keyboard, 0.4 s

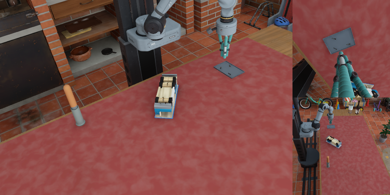R 328 799 1285, 0 100 0, 78 0 -63, 11. Base. Camera 906, -8 63 77, 99 13 0

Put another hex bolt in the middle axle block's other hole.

> d49 f58 w30 q6 x1
